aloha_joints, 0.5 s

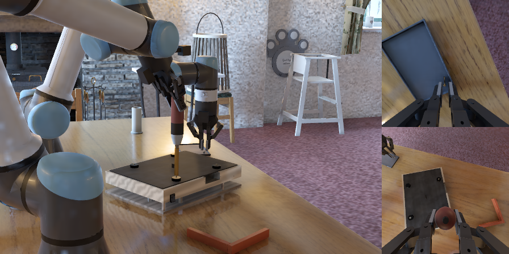R joints 33 -20 128 134 98 15, 358 -106 274, 45 13 -88, 28 -96 0, 33. L joints -5 22 114 135 90 55, 601 331 40, -1 0 -100, 86 -51 -1, 11. Camera -56 -1439 525, 32 92 -22, 95 -32 2
[-0.086, 0.375, 1.986, 2.363, 1.571, 0.952, 0.13, 0.579, -0.356, 2.235, 2.342, 1.710, 0.264, 0.38]

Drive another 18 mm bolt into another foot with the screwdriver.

[-0.087, 0.375, 1.986, 2.364, 1.571, 0.952, 0.13, 0.586, -0.349, 2.244, 2.356, 1.716, 0.270, 0.27]
